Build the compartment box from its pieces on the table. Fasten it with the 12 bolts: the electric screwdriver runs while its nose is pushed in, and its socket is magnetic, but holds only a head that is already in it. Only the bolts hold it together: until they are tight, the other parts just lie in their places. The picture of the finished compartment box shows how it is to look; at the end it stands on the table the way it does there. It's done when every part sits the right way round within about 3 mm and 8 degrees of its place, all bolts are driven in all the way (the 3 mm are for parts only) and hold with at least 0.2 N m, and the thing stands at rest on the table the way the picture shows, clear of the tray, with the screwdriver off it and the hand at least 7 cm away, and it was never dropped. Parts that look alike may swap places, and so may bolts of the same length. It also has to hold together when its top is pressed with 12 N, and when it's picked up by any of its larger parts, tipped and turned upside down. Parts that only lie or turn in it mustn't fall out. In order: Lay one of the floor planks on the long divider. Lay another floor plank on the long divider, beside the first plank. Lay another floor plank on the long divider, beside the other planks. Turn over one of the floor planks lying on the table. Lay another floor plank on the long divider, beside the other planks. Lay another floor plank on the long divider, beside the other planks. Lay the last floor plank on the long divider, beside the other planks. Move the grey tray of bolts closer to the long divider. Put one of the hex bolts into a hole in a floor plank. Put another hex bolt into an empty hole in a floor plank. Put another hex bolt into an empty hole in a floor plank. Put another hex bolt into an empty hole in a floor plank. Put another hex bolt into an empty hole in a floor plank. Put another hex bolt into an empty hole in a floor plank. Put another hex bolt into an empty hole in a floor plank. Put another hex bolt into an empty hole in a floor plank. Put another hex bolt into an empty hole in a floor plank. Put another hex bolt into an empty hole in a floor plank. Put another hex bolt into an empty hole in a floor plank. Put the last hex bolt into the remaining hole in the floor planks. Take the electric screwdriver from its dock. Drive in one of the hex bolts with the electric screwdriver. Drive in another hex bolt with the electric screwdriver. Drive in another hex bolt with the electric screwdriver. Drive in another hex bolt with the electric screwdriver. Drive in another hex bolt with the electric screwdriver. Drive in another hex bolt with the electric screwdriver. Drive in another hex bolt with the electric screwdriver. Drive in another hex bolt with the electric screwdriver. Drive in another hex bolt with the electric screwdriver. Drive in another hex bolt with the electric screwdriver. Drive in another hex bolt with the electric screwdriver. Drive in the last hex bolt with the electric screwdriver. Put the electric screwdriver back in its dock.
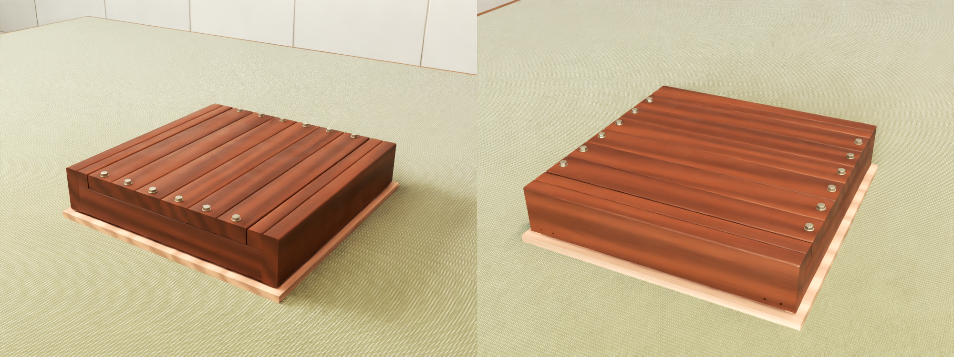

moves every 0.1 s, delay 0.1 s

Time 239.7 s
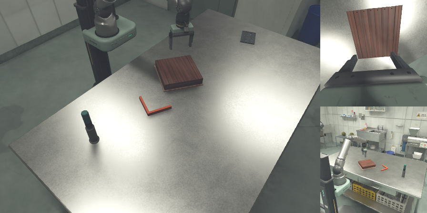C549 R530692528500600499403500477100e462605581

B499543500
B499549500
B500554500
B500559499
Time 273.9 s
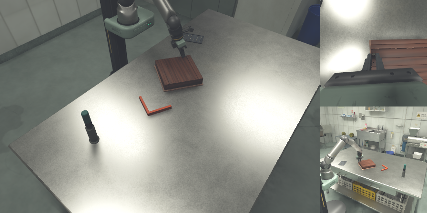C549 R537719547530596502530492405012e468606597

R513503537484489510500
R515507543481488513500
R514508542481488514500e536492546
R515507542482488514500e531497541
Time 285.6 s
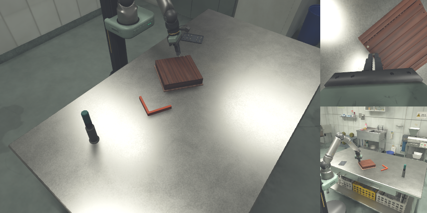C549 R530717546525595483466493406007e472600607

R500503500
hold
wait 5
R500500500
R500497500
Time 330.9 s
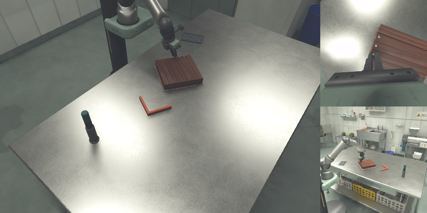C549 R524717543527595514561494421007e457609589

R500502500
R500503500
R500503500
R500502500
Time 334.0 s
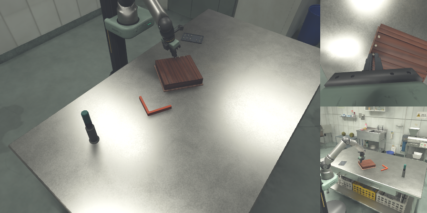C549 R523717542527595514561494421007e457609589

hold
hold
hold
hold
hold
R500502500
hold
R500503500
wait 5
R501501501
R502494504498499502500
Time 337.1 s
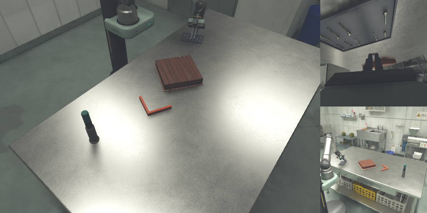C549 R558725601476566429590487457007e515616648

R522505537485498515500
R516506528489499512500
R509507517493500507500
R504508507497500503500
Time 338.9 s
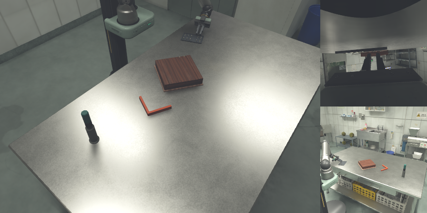C549 R569728620466542416593499463015e528637664

R508497520509501497500
R507499516508500497500
R504500508505500498500
R501500503
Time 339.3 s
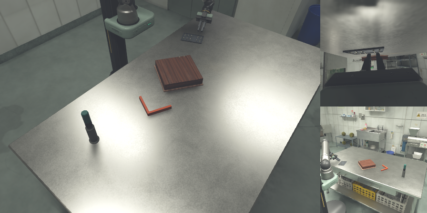C549 R572726628469554422593499462015e526632663

hold
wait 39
R500500499
R496502491495500502500
R492504480489500504500
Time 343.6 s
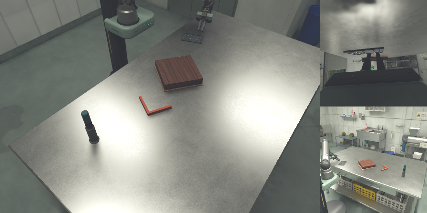C549 R572727628469554422593500462015e526633663

R492506479489500505500
R493506484492500504500
R496507490
R498508495498500500500
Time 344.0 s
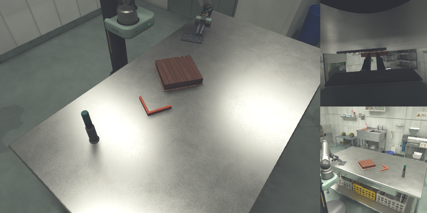C549 R569729620466541415593500462015e529638664

R499506498
hold
hold
hold
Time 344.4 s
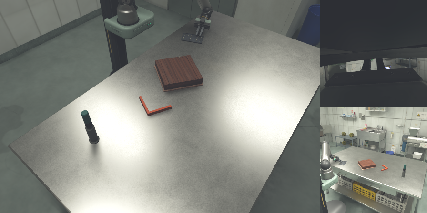C549 R569731619466539415593499462015e530640664

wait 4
R500501500501500500492
hold
hold
hold
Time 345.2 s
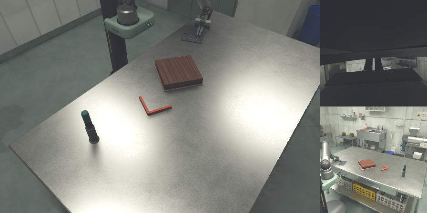C549 R569731619466539415593500462007e530640664

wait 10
R499497498
R497490494502500498500
R492487485506500494500
R485490472511502489500
R480494464515503487500
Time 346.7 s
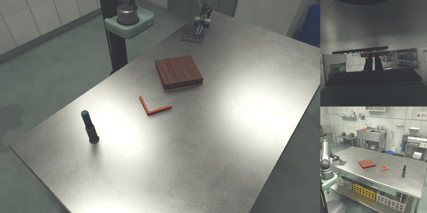C549 R566727614468547418592496462007e524629658

R478495461517503486500
R478494462517504485500
R477493462517504485500
R477493462517504486500
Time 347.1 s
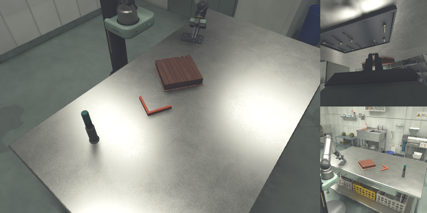C549 R556725597477572434588487455007e510612642

R478493462517505487500
R478493462518506487500
R478492463518506488500
R478491462518506488500
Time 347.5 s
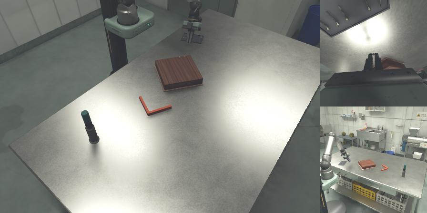C549 R546722581489590457581483444007e493602627

R478492463518506488500
R477492463518506488500
R478491463519506489500
R478491462519506490500
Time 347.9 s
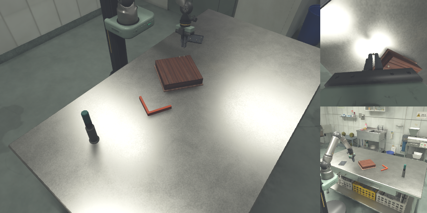C549 R538718566502598480573485434007e480600614

R478491463519506490500
R478491465519506491500
R479492466519506492500
R485498474515504494500
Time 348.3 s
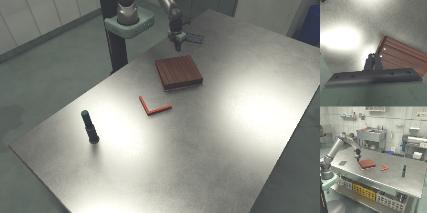C549 R528714550516598508565496424007e465605597

R492508486508502496500
R498511496
R499506499
hold
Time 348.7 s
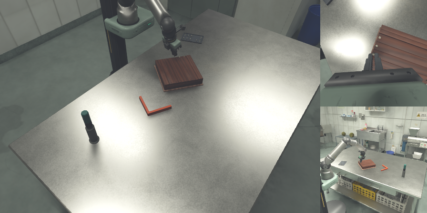C549 R524716543522595521562503421007e459612588

hold
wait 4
R500501500
R501502500
R501504500
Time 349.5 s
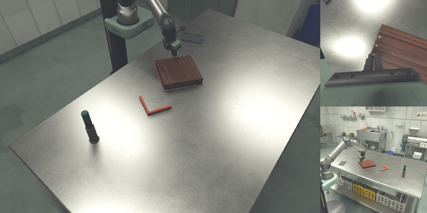C549 R523716543522595521562503421007e460611588

R500504500
R500504500
R500503500
R500502500
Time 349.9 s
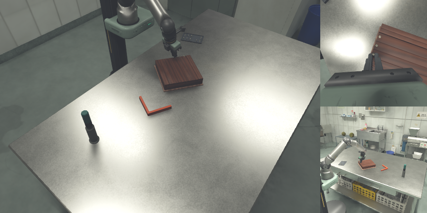C549 R524718543522595521562503421007e460612587

hold
hold
hold
hold
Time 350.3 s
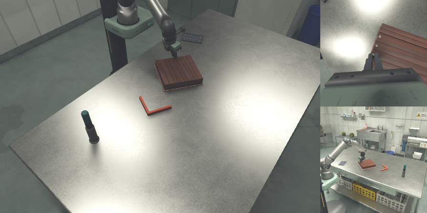C549 R524718543522595521562503421007e460612587

hold
R500503500
R500506500
R500506500
R500504500
R500502500
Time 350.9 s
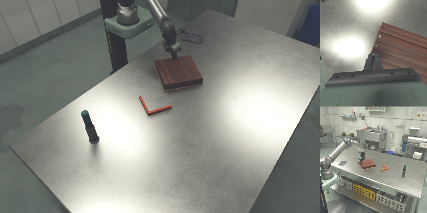C549 R524720543522595521562503421007e460613586

R500501500500500500505
hold
hold
hold
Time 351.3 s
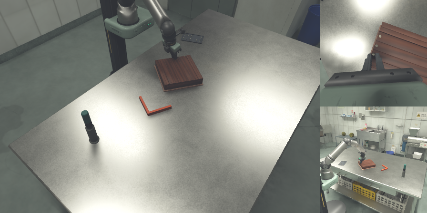C549 R524721543522595521562503421012e460614586

hold
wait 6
R500499500
R502493503499500501500
R505486508497499501500
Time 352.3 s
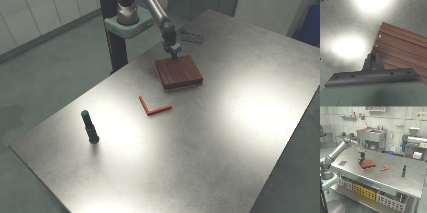C549 R524720543522595521562503421012e460613587

R512489520492496503500
R520496531486494505500
R525500539483493506500
R525501540483493506500
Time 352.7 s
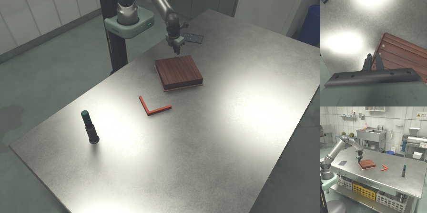C549 R529717551517598510566496425012e465606595

R525501540483493507500
R526501540483493508500
R526500540484492508500
R525501540484492509500
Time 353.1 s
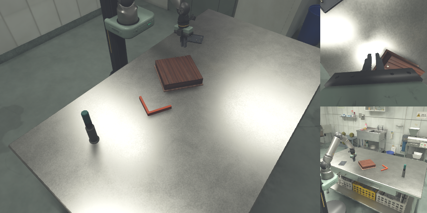C549 R540717569507599486575485435012e478600613

R525501540484493509500
R526501540484494510500
R525503540484494510500
R524506540484493511500
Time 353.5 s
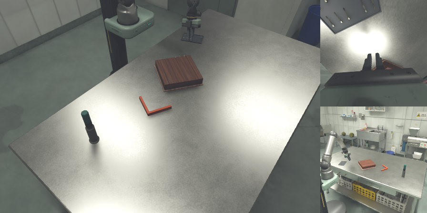C549 R551717586497593463584482448012e492600630

R524508540485493511500
R525509540485494511500
R525510540485495512500
R525511539485495512500
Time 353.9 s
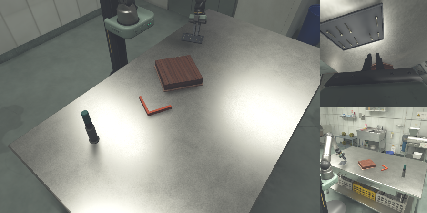C549 R564721606486578439592487462012e511612647

R524512538486495512500
R522511536487495512500
R518509530489497510500
R513506522492498507500
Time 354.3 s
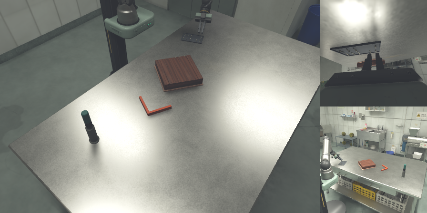C549 R573725621479562424595496470012e522625658

R507504511496499504500
R502502503
hold
hold
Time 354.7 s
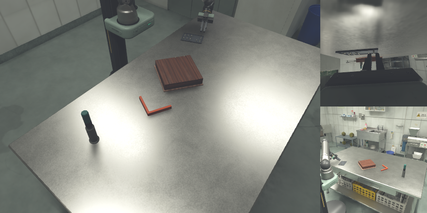C549 R577727627476555420596500472012e526633663

R500500500
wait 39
R499500496498498500500
R497501488494494501500
R495502481491491502500
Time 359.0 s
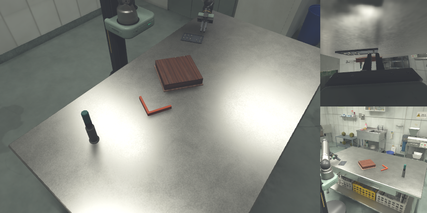C549 R576727626477554419596500473012e526632663

R494503479489491502500
R495504482490492502500
R497506491
R498506497
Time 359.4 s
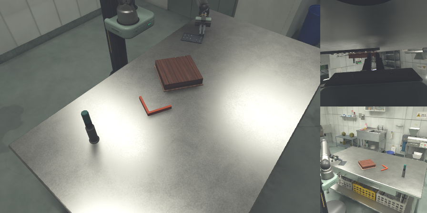C549 R574729618487541410599500485012e526634666

R496504500
R496502501
R498503501
R500504501
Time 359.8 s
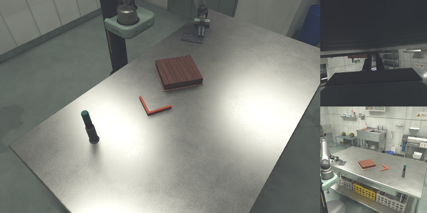C549 R573730617488540409599500486012e526634667

R500503500499499500500
hold
hold
R500502500
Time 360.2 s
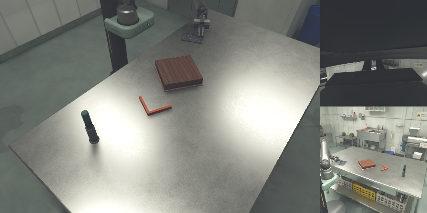C549 R573731617488539409599499487012e527635667

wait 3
R500502500501500500496
hold
hold
R500502500501500500497
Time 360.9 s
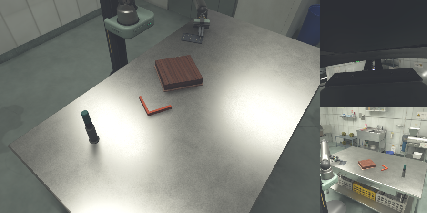C549 R573731617488539409599499487006e527635667

hold
hold
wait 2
R500502500500500500507
hold
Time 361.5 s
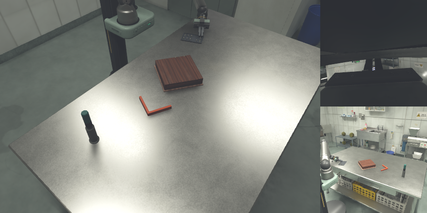C549 R573731617488539409599499487006e527635667

hold
hold
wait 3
R499499499502500500500
R496492495503500498500
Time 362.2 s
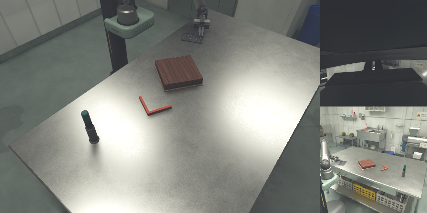C549 R573731617488539409599499487007e527635667

R490486486506501495490
R482488474512503490500
R475492464517504487500
R472494462519505487500
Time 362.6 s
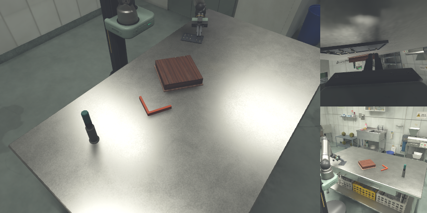C549 R567727609491552415598490484006e521625661

R471494463519506487500
R472494463518506487500
R472493462518506487500
R472493462519507488500
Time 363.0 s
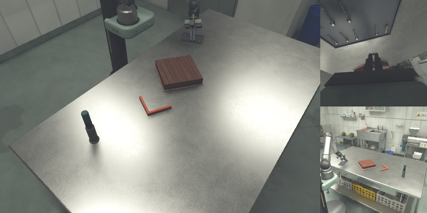C549 R553723590499577436592476469006e502605642

R473493463520508489500
R474493464519508490500
R473493464519508490500
R472493464519508491500e463493462
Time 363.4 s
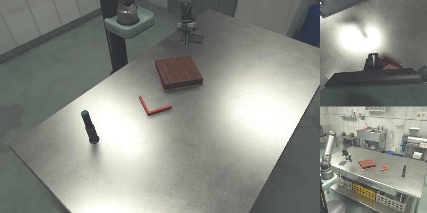C549 R542721576505591458584474453006e490599630

R473492464520508491500e466497465
R475491465520508492500
R474490464520508493500e465506461
R473491463520509493500
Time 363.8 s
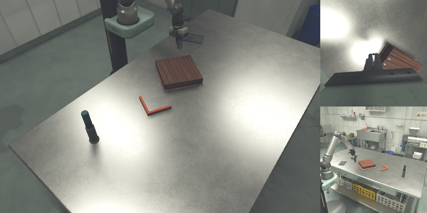C549 R530717560513598485574480435006e474597614

R474491464521509494500
R474491465520509495500
R478495470517507496500
R487505482511504498500
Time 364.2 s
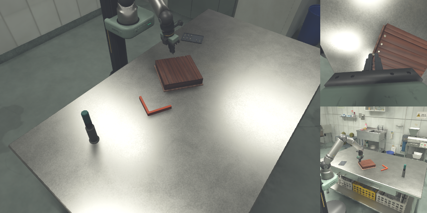C549 R519713544521597512563496422006e461603598

R495512493505502499500
R499509499
hold
hold
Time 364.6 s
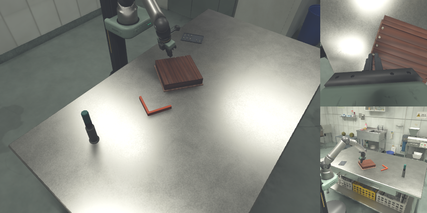C549 R517716541523595519561501420006e459608590

R500500500
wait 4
R501502500
R501504500
R501505500
R500504500
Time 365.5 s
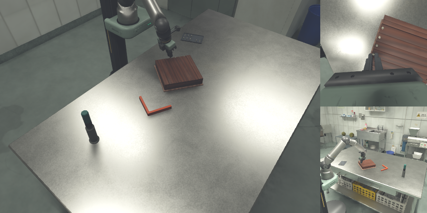C549 R517717541523596519561501420006e459609590

R500503500
hold
hold
hold
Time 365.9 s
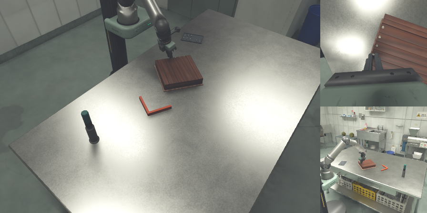C549 R517718541523596519561501420006e459609590

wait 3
R500503500
R500507500
R500508500
R500505500
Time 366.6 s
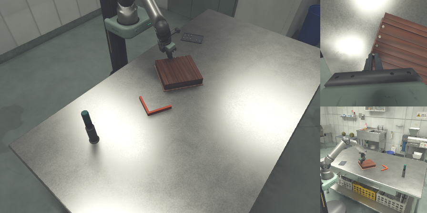C549 R517720541523596519561501420006e459610589

hold
R501501500500500500514
R501501500500500500505
hold
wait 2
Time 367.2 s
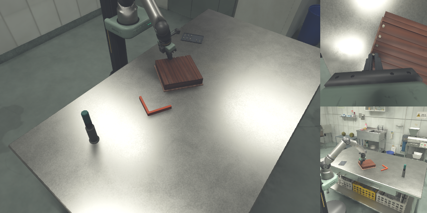C549 R517721541523596519561501421006e459611588

hold
hold
hold
hold
